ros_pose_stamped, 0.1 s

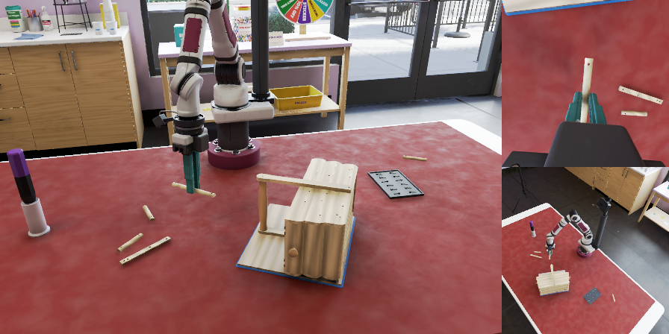R 341 -144 99, 6 -3 -100, 75 -66 6, 10. Camera 1202 -152 570, -88 15 -45, 18 98 -2
pose: {position: {x: 0.3406, y: -0.1439, z: 0.0992}, orientation: {x: 0.911, y: 0.412, z: 0.019, w: 0.027}}
gripper: {position: 0.0103}

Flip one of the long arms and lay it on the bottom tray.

pose: {position: {x: 0.3555, y: -0.1022, z: 0.1312}, orientation: {x: 0.873, y: 0.486, z: 0.021, w: 0.025}}
gripper: {position: 0.0002}
